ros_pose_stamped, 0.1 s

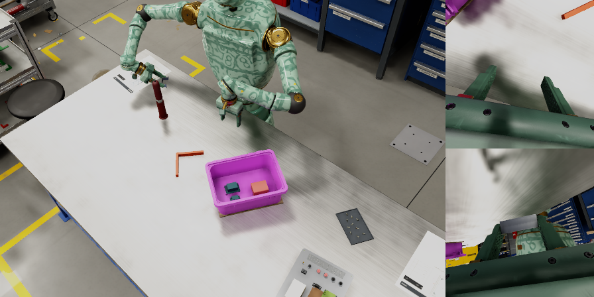R 293 -341 74, -40 66 -64, -85 -52 0, 56. L 430 190 174, 0 0 -100, 0 -100 0, 75. Base. Camera 1486 947 1521, -51 -39 -76, -56 83 -6
right_pose: {position: {x: 0.2931, y: -0.3407, z: 0.0739}, orientation: {x: -0.791, y: 0.441, z: 0.370, w: 0.208}}
right_gripper: {position: 0.0558}
left_pose: {position: {x: 0.4301, y: 0.1898, z: 0.1735}, orientation: {x: -1.000, y: -0.001, z: 0.000, w: 0.002}}
left_gripper: {position: 0.0754}
base: {forward: 0.0000, left: 0.0000, turn_left: 0.000}

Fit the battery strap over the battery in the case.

right_pose: {position: {x: 0.2931, y: -0.3406, z: 0.0934}, orientation: {x: -0.791, y: 0.442, z: 0.370, w: 0.207}}
right_gripper: {position: 0.0535}
left_pose: {position: {x: 0.4296, y: 0.1899, z: 0.1945}, orientation: {x: -1.000, y: -0.001, z: -0.001, w: 0.002}}
base: {forward: 0.0000, left: -0.0002, turn_left: 0.000}
